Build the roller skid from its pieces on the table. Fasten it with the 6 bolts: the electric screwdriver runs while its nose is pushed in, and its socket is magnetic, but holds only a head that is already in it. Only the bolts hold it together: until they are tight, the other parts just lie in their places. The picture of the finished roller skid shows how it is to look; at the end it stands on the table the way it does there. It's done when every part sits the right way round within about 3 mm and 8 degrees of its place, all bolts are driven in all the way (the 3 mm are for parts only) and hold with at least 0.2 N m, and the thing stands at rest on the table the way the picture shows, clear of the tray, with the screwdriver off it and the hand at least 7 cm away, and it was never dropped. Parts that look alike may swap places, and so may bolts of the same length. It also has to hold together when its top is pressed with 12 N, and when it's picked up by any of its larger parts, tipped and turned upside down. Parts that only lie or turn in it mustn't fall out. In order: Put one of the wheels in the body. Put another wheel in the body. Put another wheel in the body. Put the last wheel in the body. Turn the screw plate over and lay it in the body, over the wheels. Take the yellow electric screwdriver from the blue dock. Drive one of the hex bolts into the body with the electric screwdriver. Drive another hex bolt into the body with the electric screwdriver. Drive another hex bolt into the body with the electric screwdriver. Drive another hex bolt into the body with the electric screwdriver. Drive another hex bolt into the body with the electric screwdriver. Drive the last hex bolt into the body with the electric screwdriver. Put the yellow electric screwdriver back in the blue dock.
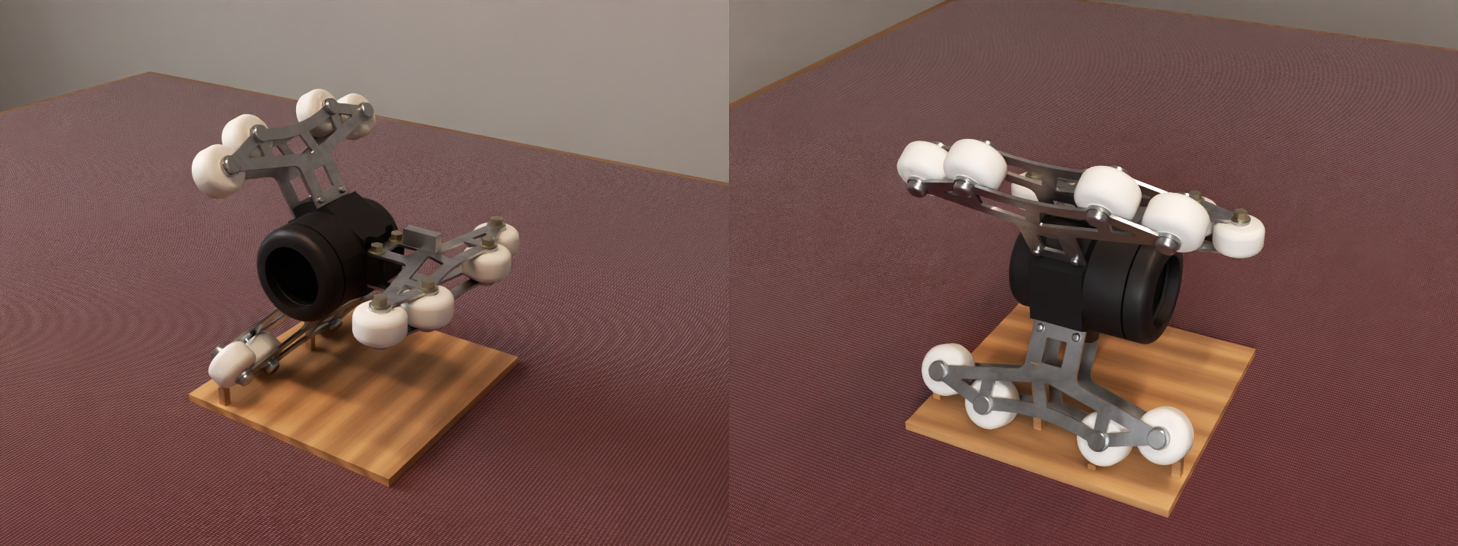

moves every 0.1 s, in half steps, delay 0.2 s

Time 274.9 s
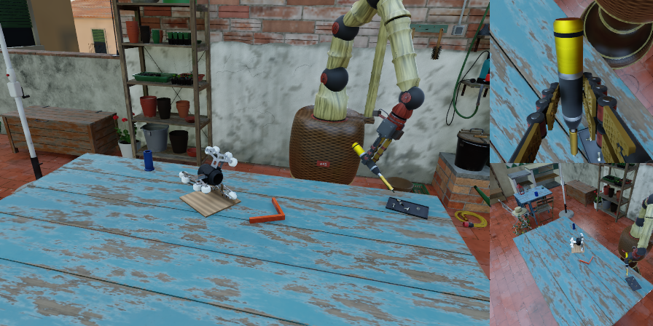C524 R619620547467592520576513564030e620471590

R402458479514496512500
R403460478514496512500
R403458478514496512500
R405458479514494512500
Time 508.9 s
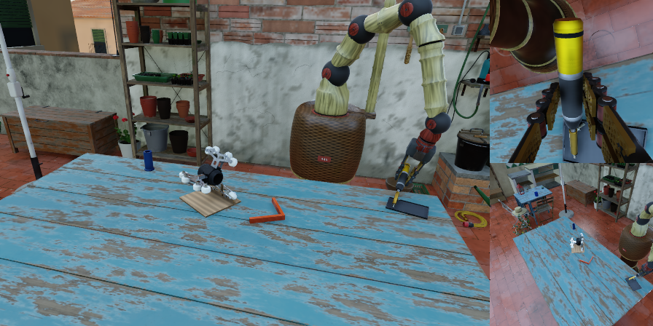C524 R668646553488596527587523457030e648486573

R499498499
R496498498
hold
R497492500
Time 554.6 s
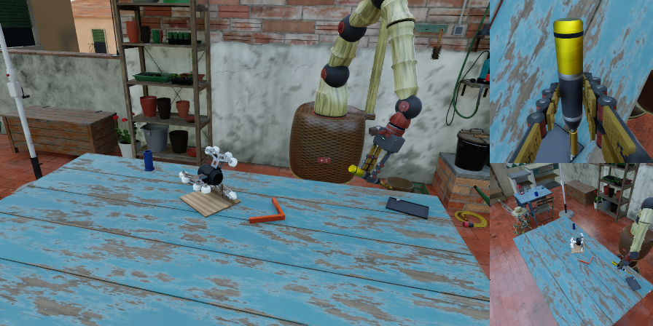C524 R615633523474596507475486596030e621477569

R500518503
R500510503500500497500
R500504500
R497502500
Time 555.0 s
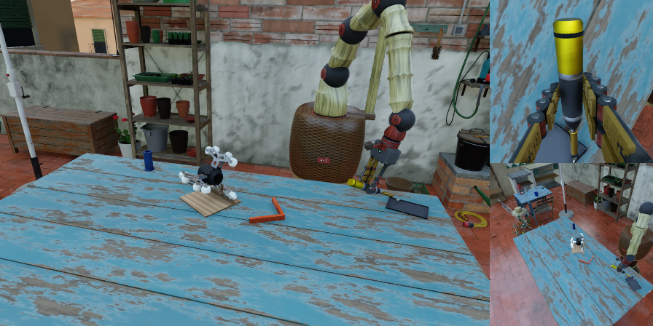C524 R616641523478597508475486596030e621481565

R499500501
hold
hold
hold
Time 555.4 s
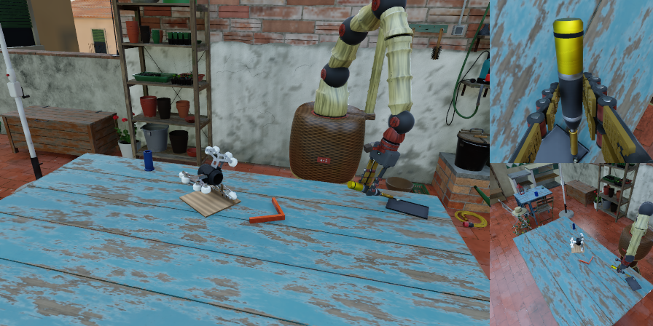C524 R616642523479597508474486596030e621482564

hold
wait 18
R498494504501504501500
R498494510504508502500
R495494515510514502500
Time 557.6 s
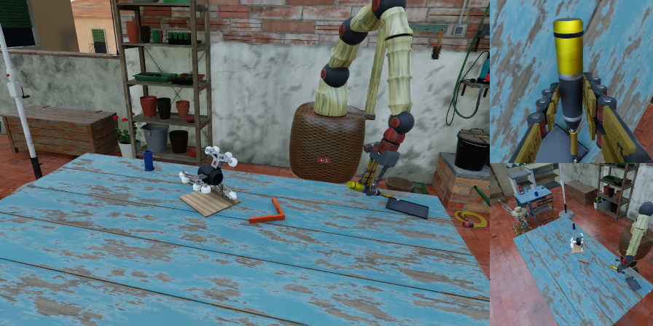C524 R616642523479597509476486596030e621482564

R494496520514518503500
R492496524517522504500
R493496525518526505500
R495496527517524504500
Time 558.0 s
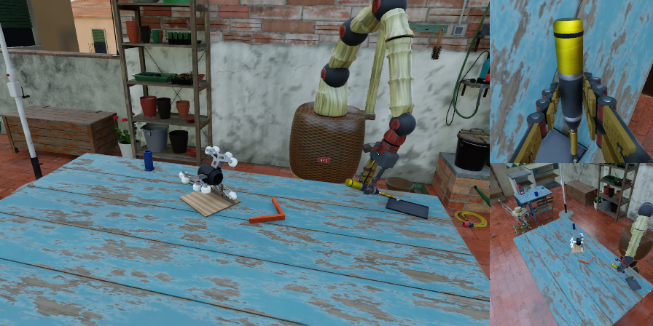C524 R615642527478595521489476596030e620484562

R496496522515520502500
R495496518511516500500
R497496511507512499500
hold
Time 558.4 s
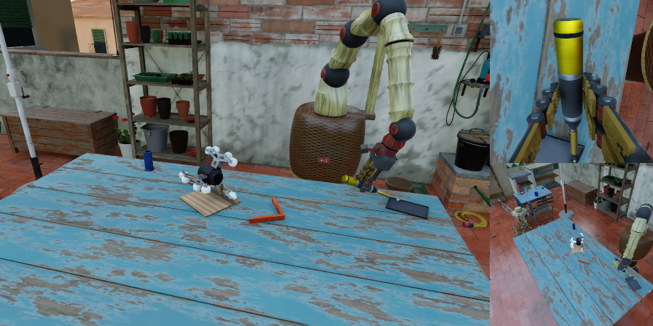C524 R614642532481592535505465594030e619487558

hold
hold
hold
R500494503501500501500
hold
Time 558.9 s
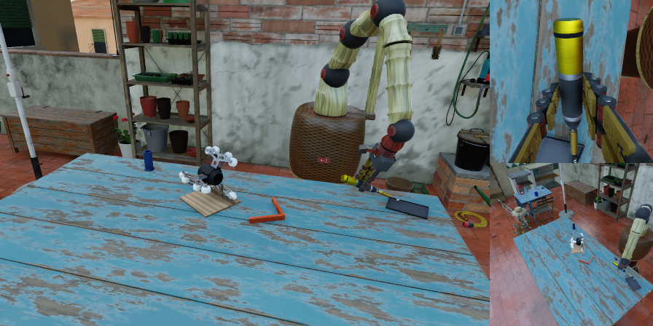C524 R614642532482591537507464593030e618488557

R499496501
hold
hold
hold
hold
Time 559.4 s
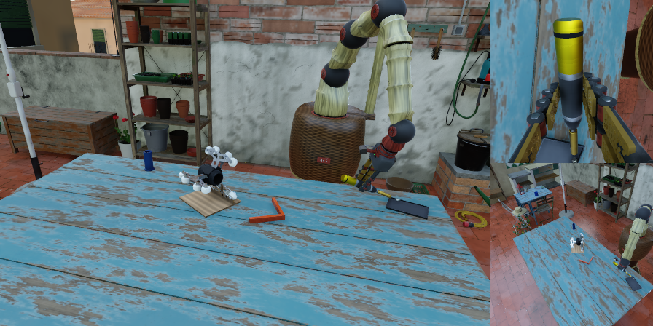C524 R614642532481591537507463593030e619488557

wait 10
R503496503
R507498502
R510500502
R510500502
R508498503
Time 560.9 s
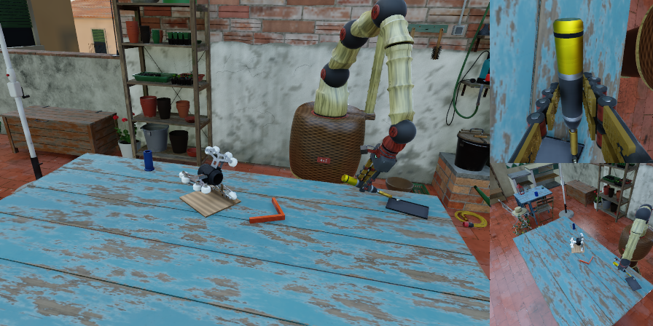C524 R615642532481591537507463593030e620489557

R508498503499500499500
R510498502
R510500502
R510500505
